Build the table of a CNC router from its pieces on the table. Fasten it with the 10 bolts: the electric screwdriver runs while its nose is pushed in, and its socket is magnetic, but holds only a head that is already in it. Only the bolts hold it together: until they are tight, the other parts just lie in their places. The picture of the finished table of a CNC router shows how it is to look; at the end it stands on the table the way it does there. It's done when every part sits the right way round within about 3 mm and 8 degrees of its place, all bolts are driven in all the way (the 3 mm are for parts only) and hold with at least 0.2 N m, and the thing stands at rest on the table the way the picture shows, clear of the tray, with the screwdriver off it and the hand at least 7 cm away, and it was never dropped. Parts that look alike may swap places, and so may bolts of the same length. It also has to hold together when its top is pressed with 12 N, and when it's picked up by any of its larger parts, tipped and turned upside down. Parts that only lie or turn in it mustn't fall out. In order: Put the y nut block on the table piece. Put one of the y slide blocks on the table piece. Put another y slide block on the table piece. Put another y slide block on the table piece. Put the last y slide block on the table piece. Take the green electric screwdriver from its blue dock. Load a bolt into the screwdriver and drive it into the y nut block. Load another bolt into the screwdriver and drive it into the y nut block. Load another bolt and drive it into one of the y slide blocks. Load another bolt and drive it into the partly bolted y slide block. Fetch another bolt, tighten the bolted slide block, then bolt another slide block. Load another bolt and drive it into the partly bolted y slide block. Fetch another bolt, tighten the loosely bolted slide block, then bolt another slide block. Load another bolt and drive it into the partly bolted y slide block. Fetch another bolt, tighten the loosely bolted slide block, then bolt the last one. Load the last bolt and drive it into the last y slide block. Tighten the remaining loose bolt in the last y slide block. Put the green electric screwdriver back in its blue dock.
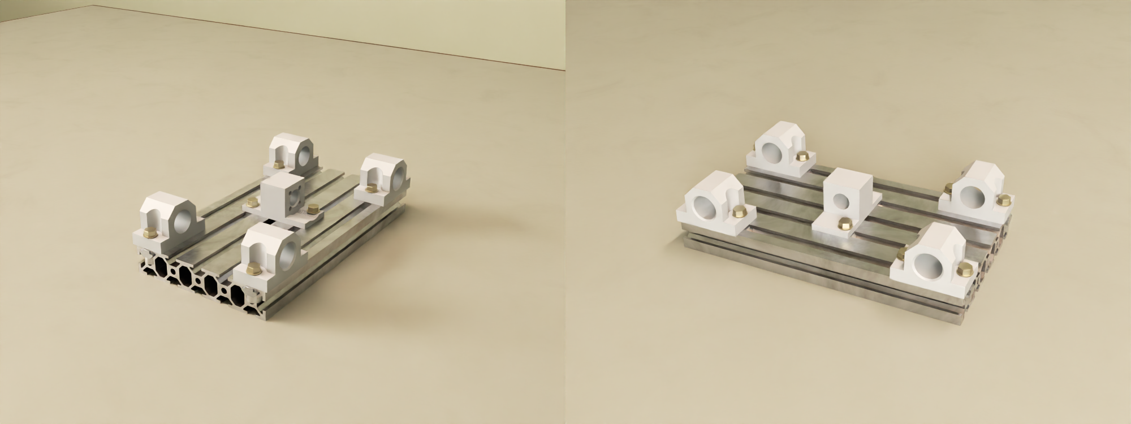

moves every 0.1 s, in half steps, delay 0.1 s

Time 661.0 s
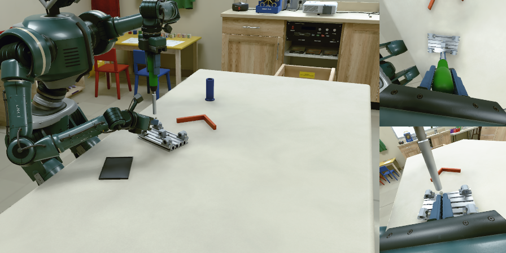C523 R466650605556538574580500440003e367644536 L465600603499600500563501422036e476558677

R496494498500524500500
R496494498500524500500
R497494497500520500500e475520538
R499494496500514500500
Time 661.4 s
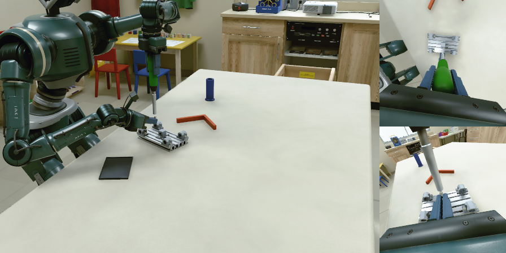C523 R465649605565538566571500429003e362647540 L465600603499600500563501422036e476558677

R500492497500508500500e491514529
R500490500e497512527
R498490501
R500492500e500506518
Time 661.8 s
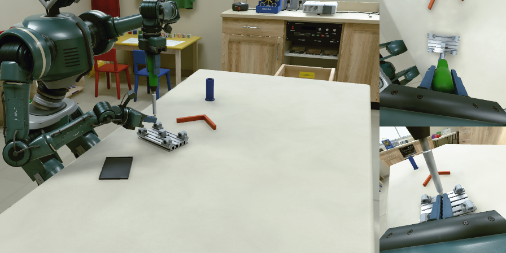C523 R465647604571538560564500423003e359650546 L465601603499600500563501422036e476558677

R500492500
R500494500500492500500e508500501
R500496500500482500500
R502496499500474500500
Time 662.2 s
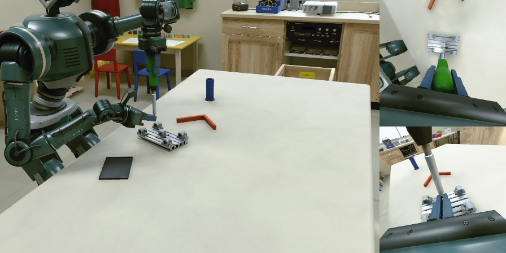C523 R465645604569538561566500425003e360650548 L465600603499600500563501422036e476558677

R500496500502472499500
R500496500502480499500
hold
R500500500500498500500
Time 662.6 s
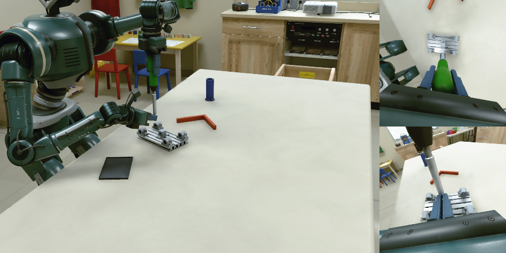C523 R465645604558538573578500438003e366647541 L465600603499600500563500422036e476558677

hold
R500500500
hold
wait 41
R500500500500500500514
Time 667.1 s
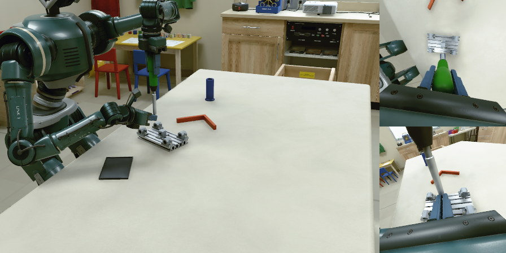C523 R465645604557538573579500439003e366647541 L465600603499600500563501422036e476558677

R500500500500500500508
hold
hold
R497498497
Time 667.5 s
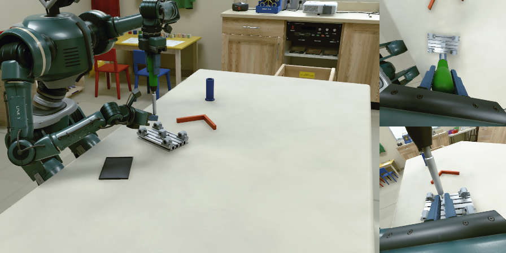C523 R465645604557538573579500439011e366647541 L465600603499600500563501422036e476558677

R488492486
R482490479498500501500
R491500489495504504500
R508512509492506507500 L504500502
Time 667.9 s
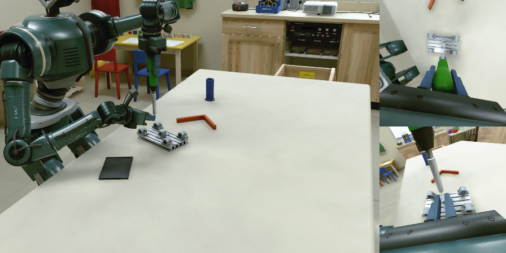C523 R463644601557539572579500438011e364646539 L465600603499600500563501422036e476558677

R528528532489506509500 L521506506
R538540544489506509500 L543512510
R535546541494506505500 L566522514
R525546531497502503489 L580528515
